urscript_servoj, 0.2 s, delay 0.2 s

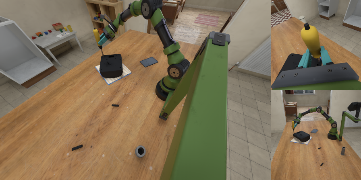R joints 16 42 -8 75 47 81 48, 590 -34 199, 49 70 -53, 82 -57 0, 33. Camera 16 436 537, 29 -51 -81, -87 -49 0
servoj([0.2810, 0.7360, -0.1375, 1.3024, 0.8186, 1.4065, 0.8452])
rq_move(165)

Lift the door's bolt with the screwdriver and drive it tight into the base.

servoj([0.2812, 0.7404, -0.1370, 1.3115, 0.8186, 1.3993, 0.8396])
rq_move(251)
